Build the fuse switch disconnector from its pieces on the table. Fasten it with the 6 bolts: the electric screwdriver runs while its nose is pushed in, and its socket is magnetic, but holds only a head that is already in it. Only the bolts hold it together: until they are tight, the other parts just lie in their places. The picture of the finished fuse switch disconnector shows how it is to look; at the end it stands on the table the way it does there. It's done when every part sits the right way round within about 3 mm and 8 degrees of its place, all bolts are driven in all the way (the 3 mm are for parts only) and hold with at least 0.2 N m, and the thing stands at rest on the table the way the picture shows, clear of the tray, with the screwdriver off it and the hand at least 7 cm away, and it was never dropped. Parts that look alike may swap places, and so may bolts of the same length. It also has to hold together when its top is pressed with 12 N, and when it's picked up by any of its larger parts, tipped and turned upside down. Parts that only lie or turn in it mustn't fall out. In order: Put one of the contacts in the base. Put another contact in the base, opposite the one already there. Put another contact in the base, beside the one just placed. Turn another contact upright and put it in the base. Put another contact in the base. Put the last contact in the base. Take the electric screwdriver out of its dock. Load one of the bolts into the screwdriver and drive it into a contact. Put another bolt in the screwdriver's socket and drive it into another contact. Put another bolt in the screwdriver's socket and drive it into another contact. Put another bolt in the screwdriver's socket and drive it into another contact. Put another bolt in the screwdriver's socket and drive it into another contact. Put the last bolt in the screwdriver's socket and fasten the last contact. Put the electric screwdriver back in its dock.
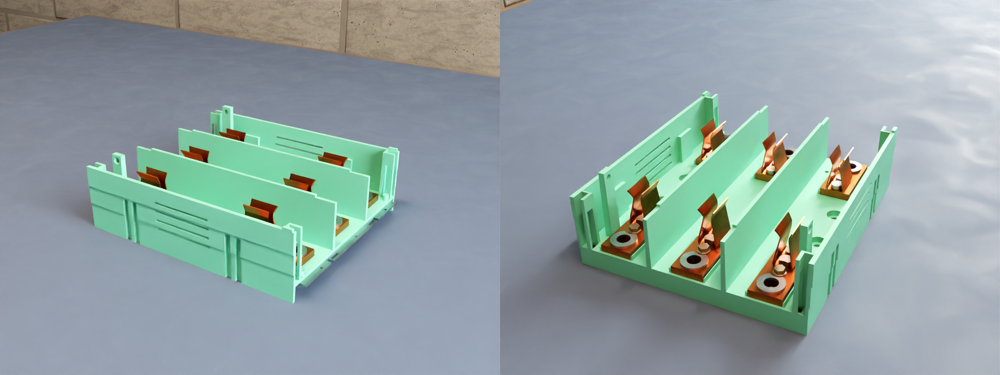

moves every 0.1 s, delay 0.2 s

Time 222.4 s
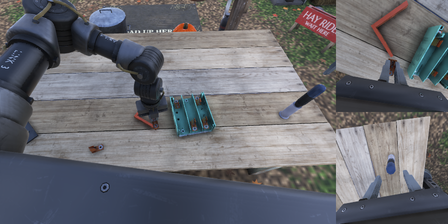C560 R652604345500600500517500401060e641521286 L490646327500600500597500525013e437551341 E507560

L549501504
L540508502501502500500
L527517501
L515525500
L505531500500500499500
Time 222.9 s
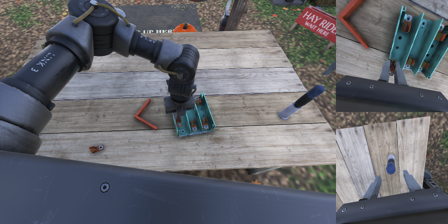C560 R652605345500600500517500401060e641521286 L515646330500600500598500518013e461552338 E507560

L500530500
L499523499
L499515499e500515498
hold
hold
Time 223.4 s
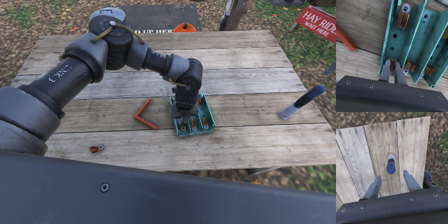C560 R652604345500600500517500401060e642521286 L519659330501600500598499518013e466561336 E507560

hold
hold
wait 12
L500503500
L501507500
L501509500
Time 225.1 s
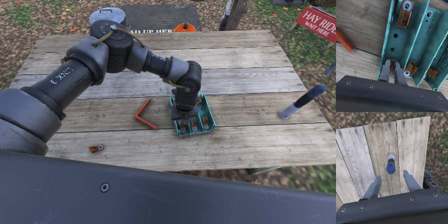C560 R652604345500600500517500401060e641521286 L519660329501600500598499518013e465563336 E507560

L501507500
L500504500
L500503500
L500503500
L500503500
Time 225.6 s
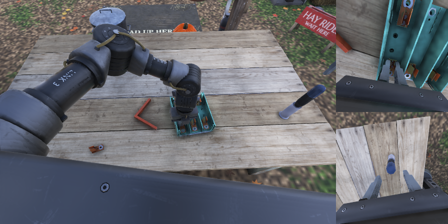C560 R652604345500600500517500401060e641521286 L519663329501600500598499518013e466565335 E507560

L500502500
hold
L500502500500501500500
hold
hold
Le496514499
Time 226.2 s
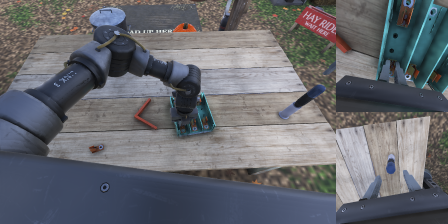C560 R652604345500600500517500401060e642521286 L519664330501600501598499518013e466566335 E507560

hold
hold
hold
hold
hold
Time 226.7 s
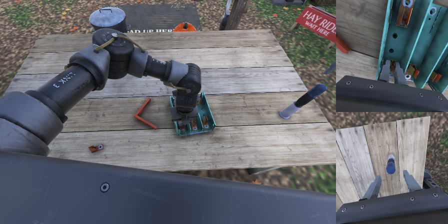C560 R652603345500600500517500401060e641520286 L519663330501600501599499517013e465568335 E507560

hold
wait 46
L499502499500500500515
L499502499500500500506
hold
hold
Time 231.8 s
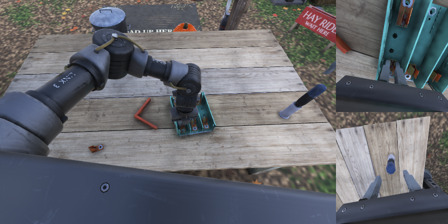C560 R652603345500600500517500401060e641520286 L519663330501600501599499517013e465568335 E507560

L500500500
L500496500
L501490500
L501479501
L501470502e500476505
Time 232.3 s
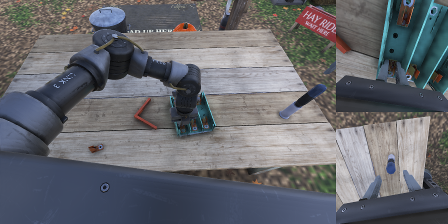C560 R652603345500600500517500401060e641520286 L519664329501600501599499517019e465568335 E507560

L495468500e497468506
L487473496500501501517
L473482492500505501500
L461489489500510500500
L451494487500516500500e458490509
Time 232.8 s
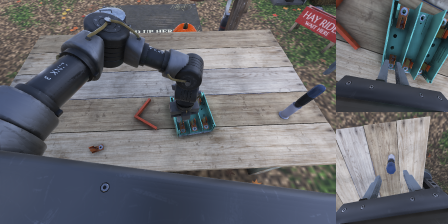C560 R652604345500600500517500401060e641521286 L518653329500600501599499517019e463558337 E507560

L446497484499521500500
L444499482499524500500
L444499481499525500500
L444500483500525501500
L442500484500525501500
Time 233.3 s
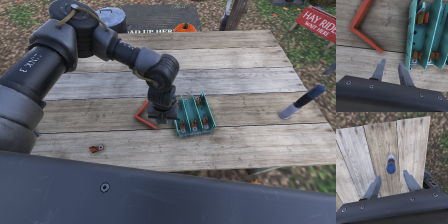C560 R652604345500600500517500401060e642521286 L498649323501600501600499494036e444554341 E507560

L442502485500525501500e449498495
L443503484499525500500
L444502484499525500500
L445500482499524500500
L445500482500525501500
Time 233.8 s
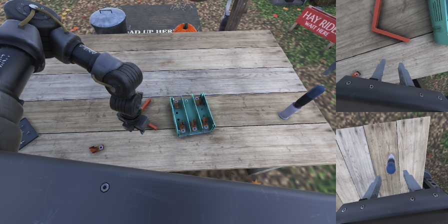C560 R652604345500600500517500401060e642521286 L469650314501600501587500450036e420554339 E507560

L446501481500525501500
L445502482500525500500
L445502483500524500500e435501460
L446504485500521500500
L448507486500517500500
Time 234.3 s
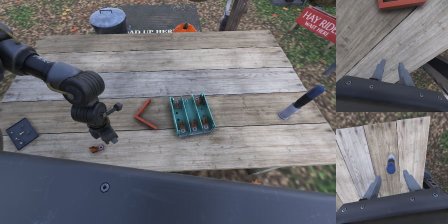C560 R652605345500600500517500401060e641521286 L443651306500600500559500420036e391556327 E507560

L459512489500511500500
L470517491
L484518495500502501500
L493515498
L498509499
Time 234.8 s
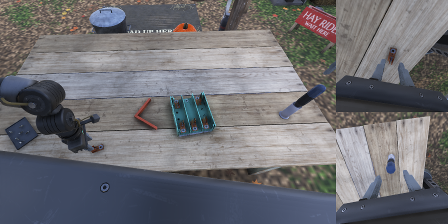C560 R652603345500600500517500401060e642521286 L421654300501600500538500408036e366557305 E507560

hold
hold
L500500500
hold
hold
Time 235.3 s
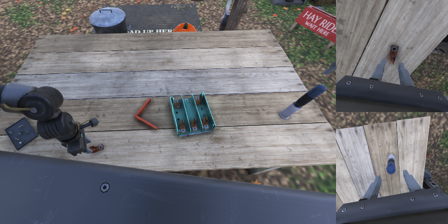C560 R652603345500600500517500401060e641521286 L419658299500600500538500407036e364559303 E507560

hold
hold
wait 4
L500504500
L501510500
L501517500
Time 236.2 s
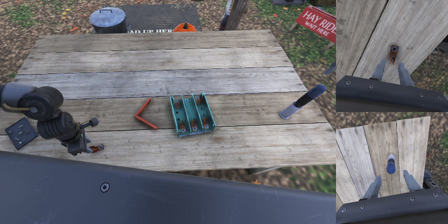C560 R652603345500600500517500401060e641521286 L419658299500600500538500407036e364559303 E507560

L502521501
L502520501
L501513500
L500507499
L500503499500500499500
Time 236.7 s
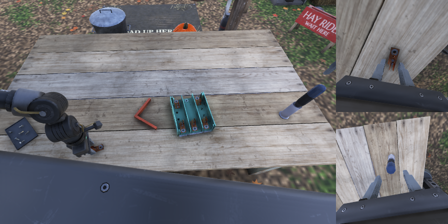C560 R652603345500600500517500401060e642521286 L419666299500600500538500407036e366564304 E507560

hold
hold
hold
L500500499500500500473
hold
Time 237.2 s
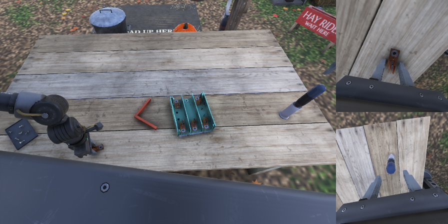C560 R652603345500600500517500401060e642521286 L419668299501600500538500407036e365565303 E507560

hold
L500500500
hold
hold
hold
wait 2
